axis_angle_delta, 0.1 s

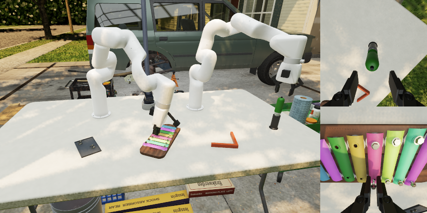R 416 -8 818, -11 -19 -98, 85 -53 0, 11. L 424 694 999, 0 0 -100, 87 50 0, 60. Camera 1308 -144 1360, -90 16 -41, 17 99 0

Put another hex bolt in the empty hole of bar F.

right position: 0.1 0.0 -0.2; gripper: 0.0
left position: 0.0 0.0 0.0
